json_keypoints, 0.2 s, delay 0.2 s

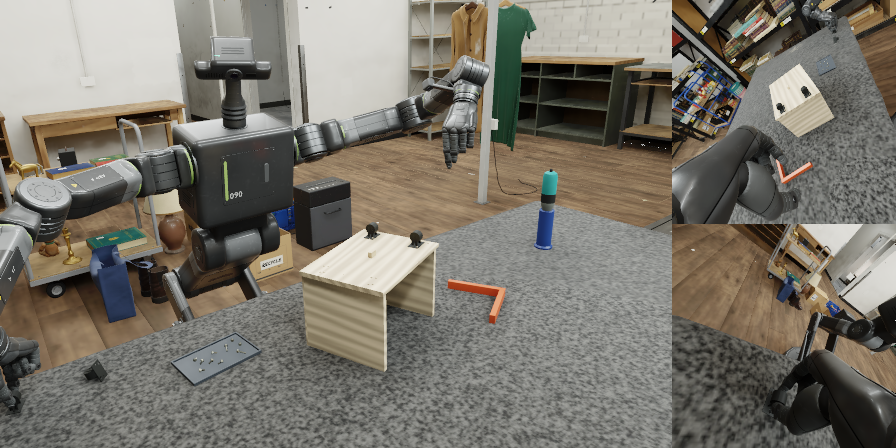R 388 -621 27, 0 0 -100, -93 36 0, 2, tips 15 35 124, 16 60 125, 7 44 65, -9 40 58, -21 40 52. L 479 367 285, 0 0 -100, -50 87 0, 22, tips 15 -21 124, 15 -72 126, 7 -44 74, -10 -40 66, -22 -39 59. Base. Camera 1332 -568 600, -77 53 -35, 58 81 -4
{"right": {"points": [388.1, -621.2, 147.4, 398.3, -624.8, 27.4, 377.4, -616.8, 27.5], "thumb": [15.1, 34.7, 123.9], "index": [16.0, 60.2, 125.3], "middle": [6.6, 44.1, 64.7], "ring": [-9.4, 40.4, 57.7], "little": [-21.2, 40.2, 52.1]}, "left": {"points": [479.4, 366.8, 405.4, 468.6, 384.6, 285.4, 489.4, 348.6, 285.4], "thumb": [15.1, -21.3, 124.3], "index": [14.9, -72.1, 125.7], "middle": [6.7, -43.6, 73.6], "ring": [-9.7, -40.5, 66.2], "little": [-21.5, -39.1, 59.1]}, "base": [0.0, 0.0, 0.000]}

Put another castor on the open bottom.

{"right": {"points": [387.7, -620.1, 150.6, 396.8, -623.3, 30.6, 378.1, -616.2, 30.6], "thumb": [16.1, 48.2, 119.4], "index": [17.7, 46.9, 120.3], "middle": [6.6, 45.1, 62.7], "ring": [-10.2, 42.8, 55.8], "little": [-21.4, 41.7, 50.7]}, "left": {"points": [479.4, 367.0, 405.4, 468.5, 384.7, 285.4, 489.3, 348.6, 285.4], "thumb": [15.2, -21.1, 124.3], "index": [14.7, -72.0, 125.7], "middle": [6.6, -43.7, 73.8], "little": [-21.5, -39.5, 58.7]}, "base": [0.1, 0.1, 0.000]}
